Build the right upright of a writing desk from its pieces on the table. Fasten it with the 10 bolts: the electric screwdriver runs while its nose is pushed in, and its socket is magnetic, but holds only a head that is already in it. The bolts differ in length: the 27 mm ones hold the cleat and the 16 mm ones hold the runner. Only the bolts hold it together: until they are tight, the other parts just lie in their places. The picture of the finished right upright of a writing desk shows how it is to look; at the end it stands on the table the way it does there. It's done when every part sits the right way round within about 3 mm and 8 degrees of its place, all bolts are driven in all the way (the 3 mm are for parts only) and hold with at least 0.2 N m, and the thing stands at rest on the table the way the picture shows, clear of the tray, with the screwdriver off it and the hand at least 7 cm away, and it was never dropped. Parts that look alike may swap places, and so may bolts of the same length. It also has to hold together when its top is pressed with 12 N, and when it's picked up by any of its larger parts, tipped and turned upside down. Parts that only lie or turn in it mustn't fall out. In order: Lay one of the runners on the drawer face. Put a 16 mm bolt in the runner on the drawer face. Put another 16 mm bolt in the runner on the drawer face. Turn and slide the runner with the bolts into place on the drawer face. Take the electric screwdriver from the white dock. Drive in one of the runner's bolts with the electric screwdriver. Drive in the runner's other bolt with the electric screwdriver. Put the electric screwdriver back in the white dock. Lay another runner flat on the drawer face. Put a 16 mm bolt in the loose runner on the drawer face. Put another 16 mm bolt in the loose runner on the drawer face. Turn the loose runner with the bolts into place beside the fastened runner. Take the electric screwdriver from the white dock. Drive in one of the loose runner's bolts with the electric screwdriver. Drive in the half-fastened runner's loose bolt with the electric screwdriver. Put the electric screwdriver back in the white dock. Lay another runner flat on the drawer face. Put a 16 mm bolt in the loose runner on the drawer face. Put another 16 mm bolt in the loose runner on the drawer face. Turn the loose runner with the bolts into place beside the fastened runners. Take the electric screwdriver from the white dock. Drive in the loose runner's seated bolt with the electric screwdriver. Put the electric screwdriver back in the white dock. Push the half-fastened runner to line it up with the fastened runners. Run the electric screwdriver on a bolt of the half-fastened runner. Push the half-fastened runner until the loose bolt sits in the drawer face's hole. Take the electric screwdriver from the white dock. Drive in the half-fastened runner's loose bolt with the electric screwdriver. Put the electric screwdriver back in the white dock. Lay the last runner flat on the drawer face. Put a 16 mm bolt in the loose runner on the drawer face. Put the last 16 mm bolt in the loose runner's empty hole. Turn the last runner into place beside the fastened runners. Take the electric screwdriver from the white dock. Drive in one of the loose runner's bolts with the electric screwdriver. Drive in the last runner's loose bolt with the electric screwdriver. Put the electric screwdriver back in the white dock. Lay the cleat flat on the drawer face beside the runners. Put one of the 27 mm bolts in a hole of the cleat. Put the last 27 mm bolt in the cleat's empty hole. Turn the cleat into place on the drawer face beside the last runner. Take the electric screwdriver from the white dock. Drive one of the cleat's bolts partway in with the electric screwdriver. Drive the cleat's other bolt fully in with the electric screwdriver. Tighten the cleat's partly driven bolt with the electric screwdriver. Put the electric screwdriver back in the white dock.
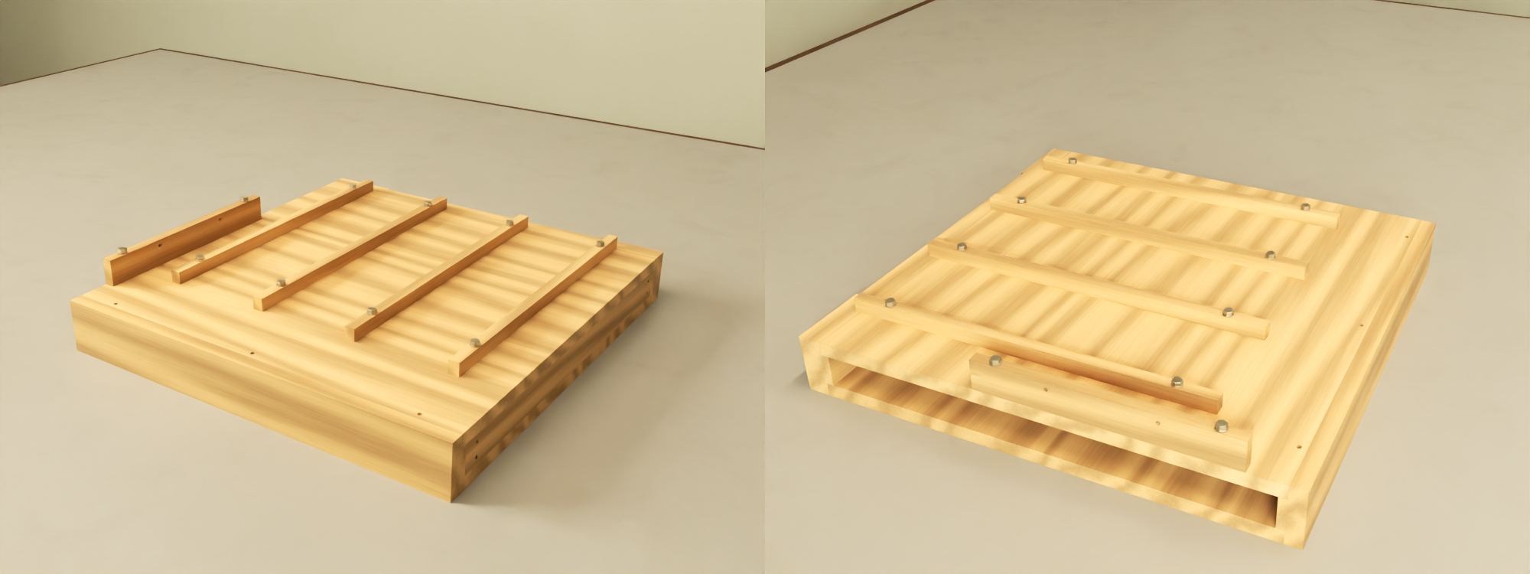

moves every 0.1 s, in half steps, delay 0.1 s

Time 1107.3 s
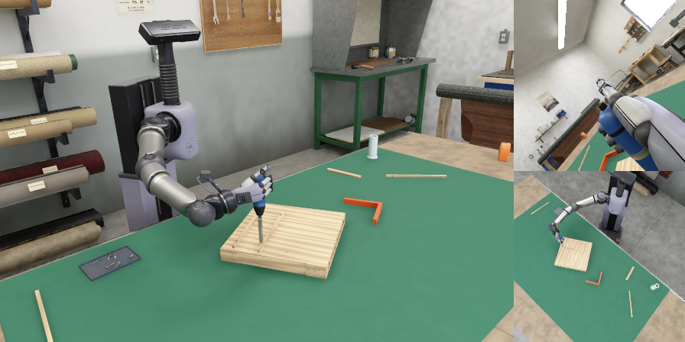C522 R502603504542481589589492456000t557579566i518541578m504534574r491535572e417607534

hold
R500504500
hold
R500506500
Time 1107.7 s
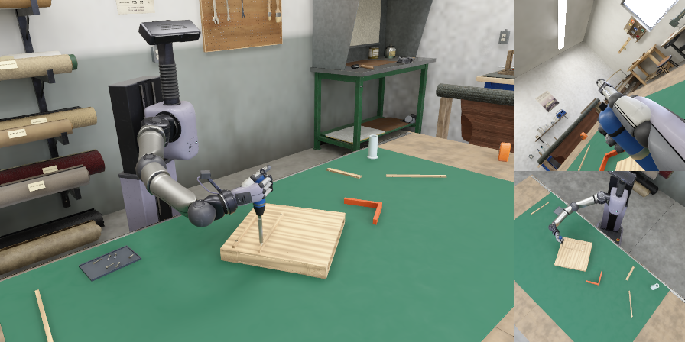C522 R502603504542481589589492456000t557579566i518541578m504534574r491535572e417607534

hold
hold
hold
Rm500500494
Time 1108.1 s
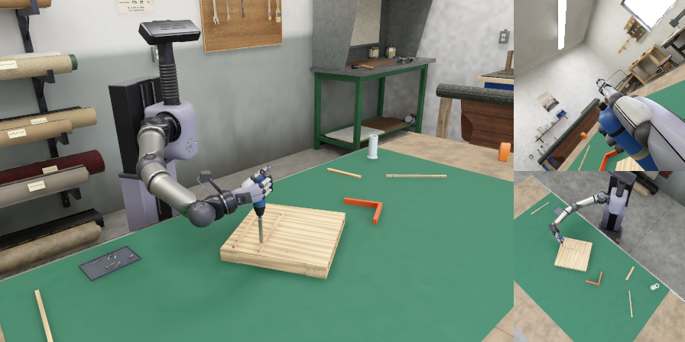C522 R502603504542481589589492456000t557579566i518541579m504534574r491535572e417607534

hold
hold
hold
hold
